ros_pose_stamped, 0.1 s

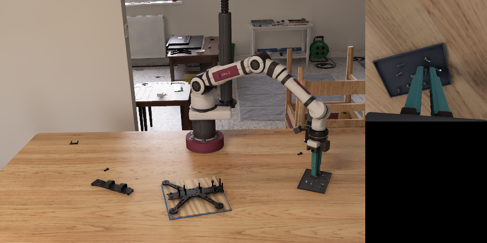R 293 425 27, 0 0 -100, -74 68 0, 11. Camera 1703 94 830, -92 -10 -38, -9 99 -6
pose: {position: {x: 0.2933, y: 0.4250, z: 0.0267}, orientation: {x: -0.402, y: 0.915, z: 0.001, w: 0.001}}
gripper: {position: 0.0107}

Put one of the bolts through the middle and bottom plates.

pose: {position: {x: 0.2917, y: 0.4237, z: 0.0197}, orientation: {x: -0.403, y: 0.915, z: 0.001, w: 0.000}}
